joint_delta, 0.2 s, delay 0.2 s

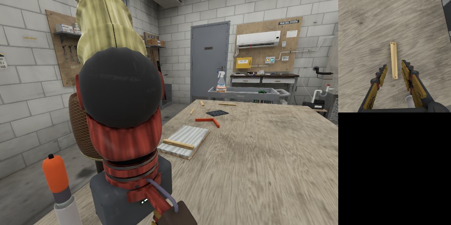R joints 42 55 17 54 0 53 160, 607 -511 842, 0 0 -100, -37 -93 0, 45. Torso joints 255. Base. Camera 720 -636 1141, -41 86 -29, 91 42 -3

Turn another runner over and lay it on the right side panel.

R499527506488500479499496
